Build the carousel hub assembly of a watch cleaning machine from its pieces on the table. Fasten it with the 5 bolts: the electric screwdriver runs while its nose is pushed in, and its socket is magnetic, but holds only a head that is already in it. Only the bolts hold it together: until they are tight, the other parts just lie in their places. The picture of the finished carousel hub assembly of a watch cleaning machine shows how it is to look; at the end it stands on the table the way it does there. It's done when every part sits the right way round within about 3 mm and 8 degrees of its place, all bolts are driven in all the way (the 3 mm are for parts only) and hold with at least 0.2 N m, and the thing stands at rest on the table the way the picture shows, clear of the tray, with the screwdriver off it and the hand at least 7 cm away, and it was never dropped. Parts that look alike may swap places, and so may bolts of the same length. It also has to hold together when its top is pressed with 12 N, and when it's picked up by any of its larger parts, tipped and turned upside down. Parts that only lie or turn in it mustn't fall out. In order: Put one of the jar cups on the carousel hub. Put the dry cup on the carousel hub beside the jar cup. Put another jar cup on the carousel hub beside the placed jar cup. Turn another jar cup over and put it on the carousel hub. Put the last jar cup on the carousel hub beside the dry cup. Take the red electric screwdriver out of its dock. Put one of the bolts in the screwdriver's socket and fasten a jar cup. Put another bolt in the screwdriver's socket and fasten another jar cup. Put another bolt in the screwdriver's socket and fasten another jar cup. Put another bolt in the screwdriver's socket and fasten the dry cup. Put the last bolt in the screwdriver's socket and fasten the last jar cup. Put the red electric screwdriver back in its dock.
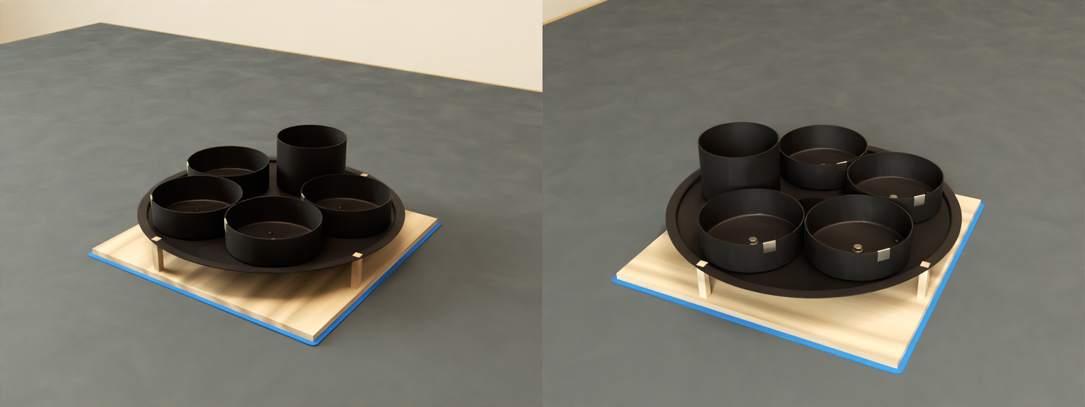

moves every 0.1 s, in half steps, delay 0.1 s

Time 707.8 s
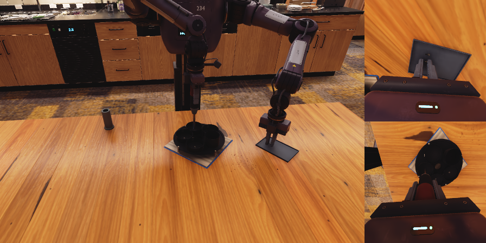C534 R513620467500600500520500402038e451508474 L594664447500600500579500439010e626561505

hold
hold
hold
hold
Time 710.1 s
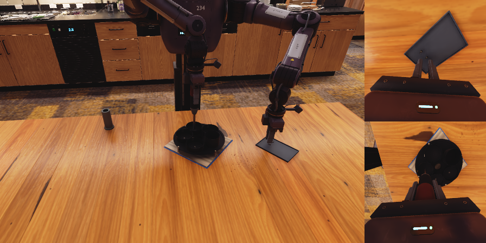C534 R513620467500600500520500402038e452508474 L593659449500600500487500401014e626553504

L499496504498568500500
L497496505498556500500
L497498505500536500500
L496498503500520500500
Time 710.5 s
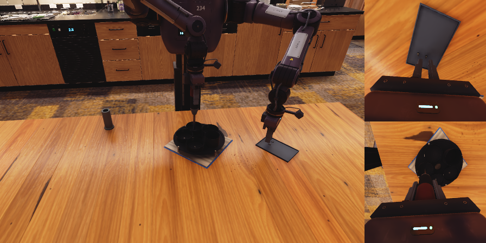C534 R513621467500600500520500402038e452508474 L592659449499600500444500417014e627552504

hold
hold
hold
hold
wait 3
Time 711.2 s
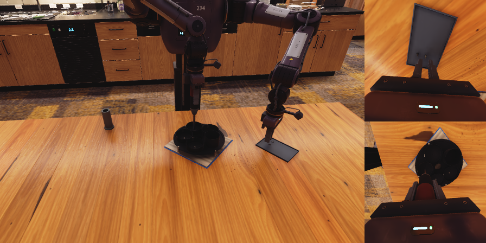C534 R513621467500600500520500402038e452508474 L592659449499600500439500421014e626551504

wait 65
R498496500
hold
hold
hold
hold
hold
hold
hold
hold
hold
hold
hold
hold
hold
hold
hold
hold
hold
hold
hold
hold
hold
hold
hold
hold
hold
hold
hold
hold
hold
hold
R496498501
hold
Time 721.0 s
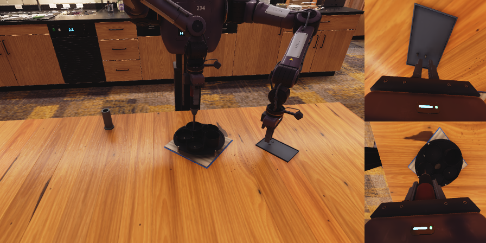C534 R513621467500600500520500402038e452508474 L592659449499600500439500421014e626551504

R498500500
R498502502
R498504502
R498506502
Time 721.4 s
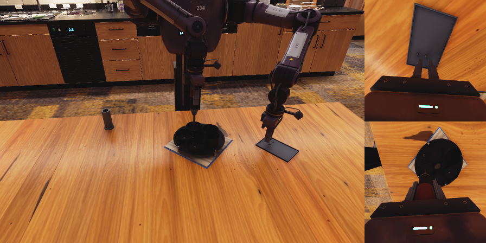C534 R513621466500600500520500402038e452508474 L592659449499600500439500421014e626551504

R498508502
R498508502
R498506500
R498506500
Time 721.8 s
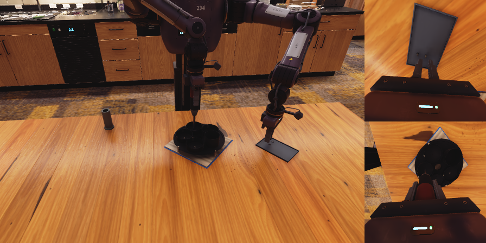C534 R514622467500600500520500402038e452509473 L592659449499600500439500421014e626551504

hold
hold
R498506502
hold
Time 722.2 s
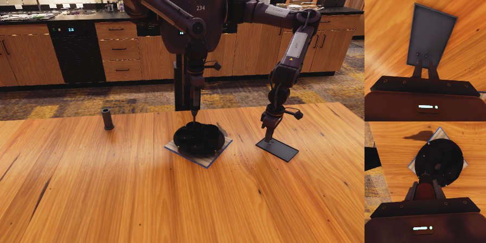C534 R514622466500600501520501402038e452509473 L592659449499600500439500421014e626551504

R498506502
hold
R496506503
hold
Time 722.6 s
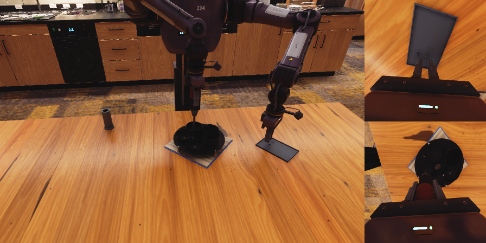C534 R514622466500600500520500402038e452509473 L592659449499600500439500421014e626551504

R498506502
hold
R498506500
hold
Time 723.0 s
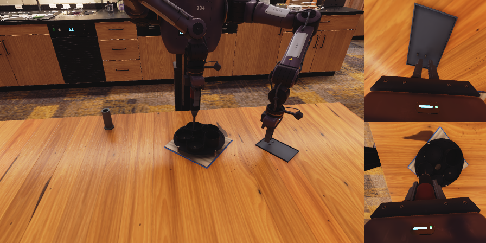C534 R514622466500600500520500402038e452509473 L592659449499600500439500421014e626551504

R496508503
hold
hold
R498508500
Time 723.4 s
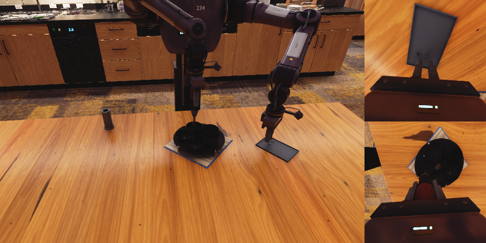C534 R514622467500600500520500402038e452510473 L592659449499600500439500421014e626551504

hold
hold
hold
hold
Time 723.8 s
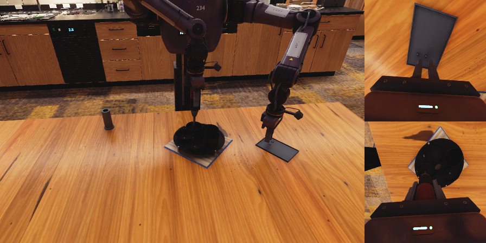C534 R514623466500600501520501402038e453510473 L592659449499600500439500421014e626551504

hold
hold
hold
hold
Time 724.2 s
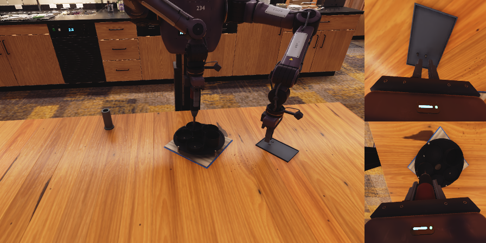C534 R514623466500600500521501402038e453510473 L592659449499600500439500421014e626551504

hold
hold
hold
hold
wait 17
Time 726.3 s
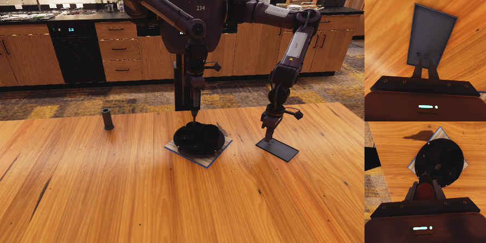C534 R514623466500600501520501402038e452510473 L592659449499600500439500421014e626551504

hold
hold
hold
hold
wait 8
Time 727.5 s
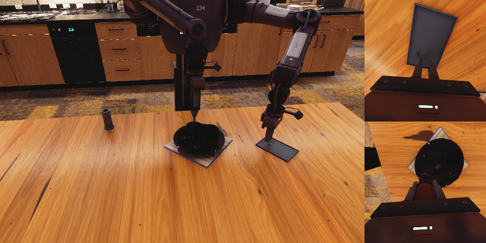C534 R514623466500600501520501402038e452510473 L592659449499600500439500421014e626551504

hold
hold
hold
hold
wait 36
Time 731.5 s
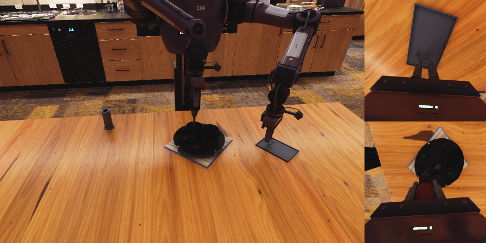C534 R514623466500600501520501402038e452510473 L592659449499600500439500421014e626551504

hold
hold
hold
hold
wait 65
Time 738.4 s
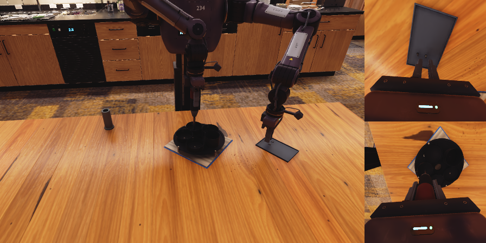C534 R514623466500600501520501402038e452510473 L592659449499600500439500421014e626551504

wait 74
R498504502 L498500500500500500503
R498498502 L498502500
R498488500 L498508500500500500495
R496472501 L500514500
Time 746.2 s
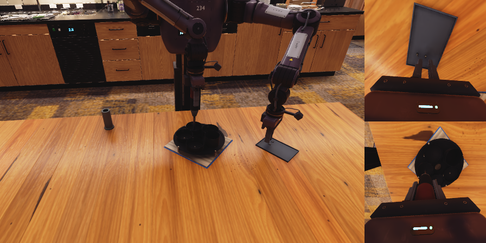C534 R514622466500600501520501402038e452509473 L592660449499600500439500421014e626552503

R498454500 L498516502
R498440502 L496514503
R503440504500504500500 L497510505
R512450502500514500500 L499504504
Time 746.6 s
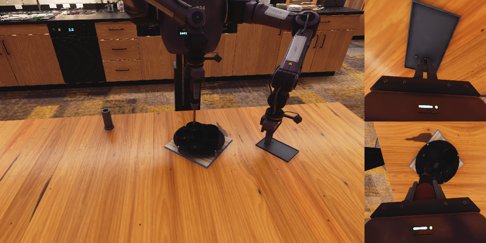C534 R514612466500600500520500402038e449505476 L592663449499600500439500421008e625553503

R528460500500532500500e519490507 L500502502
R548466497500552500500
R562470495500568500500 L500500500500500500491
R568470496500576500500
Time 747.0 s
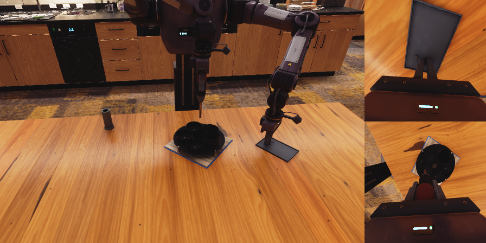C534 R522604465500600500489500401038e453502478 L592664449499600500439500421002e625554503

R570470493498578498500
R570468491498578498500
R568468492500578500500
R568468494500578500500e568506510
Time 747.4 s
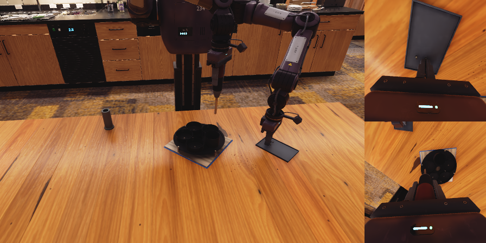C534 R538598463500600500435500424038e465506476 L592664449499600500439500421001e625554503

R566472496500576500500e568494522
R558476497498568498500
R544486497498554498500e549504519
R524502496500532500500
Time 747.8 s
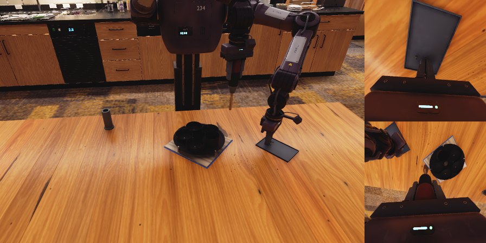C534 R552593462500600500405500469038e479506480 L592664449499600500439499421001e625554502

R508510499500514500500e519504505
R500506500
hold
hold
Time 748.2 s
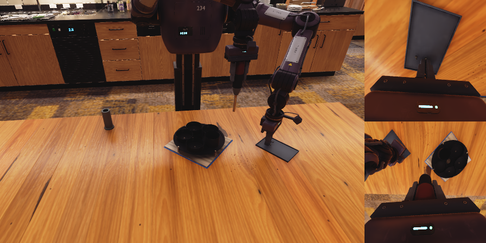C534 R555594461500600500402500480038e483506481 L592664449499600500439500421001e625554502

hold
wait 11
L497496505
L496486503500502500500
L494466503498506502500
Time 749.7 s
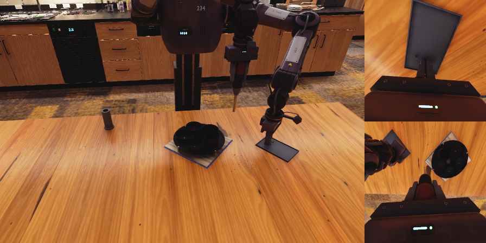C534 R555595461500600500402500479038e483507481 L592664449499600500439500421001e625554502

L489444508497516509500
L481438511494530515500
L471456510489542522500
L465476511486550526500
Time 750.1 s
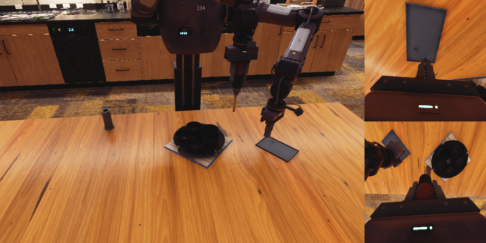C534 R555594462500600500402500479038e483506481 L589653450491600497427491433001e629549508

L463488512482552529500
L463490512478552528500
L466492513474552526500
L466490513472550527500e515500532
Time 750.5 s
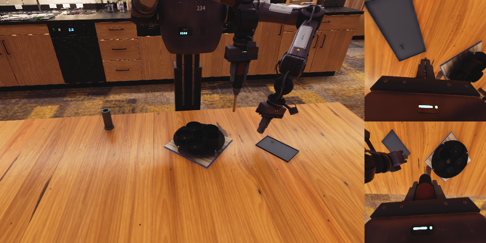C534 R555595461500600500402500479038e483507481 L582650452468594491411467469001e635549517

L466490513469548525500
L465488511465548523500
L466490513463546524500
L465488511461544522500
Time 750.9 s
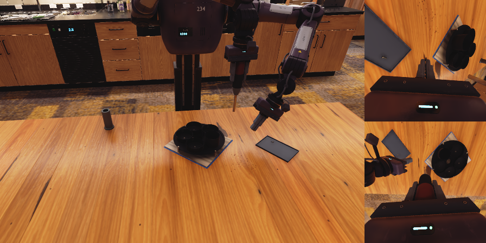C534 R555594462500600500402500479038e483507481 L574648455446583485416448513001e638550524

L465486511457542523500
L466486513455540521500
L468488513452536519500
L468488513450534520500
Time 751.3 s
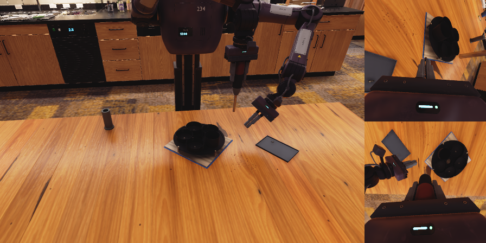C534 R555594461500600500402500479038e483507481 L567645457428567479435448556001e639552529

L468486513450532520500
L468486513448530518500e497510494
L468486513444526519500
L470486513446522518500
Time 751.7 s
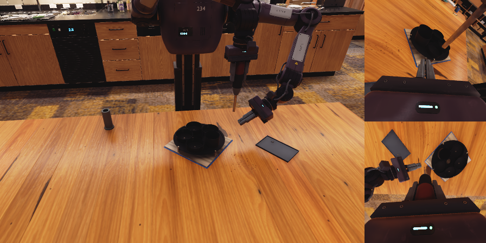C534 R555594461500600500402500479038e483507481 L560643459415546476459469586001e639554530

L474488514450518516500
L477490512459512512500
L485492508475508508500
L491494505486504502500
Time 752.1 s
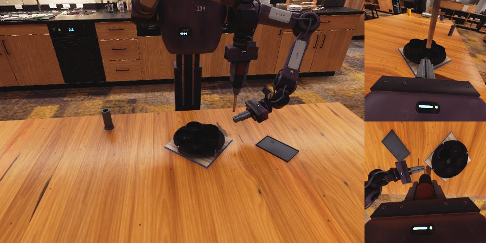C534 R555595462500600500402500479038e483507481 L555641462408528474472497596001e638558529

hold
hold
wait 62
R498498502
R498504502
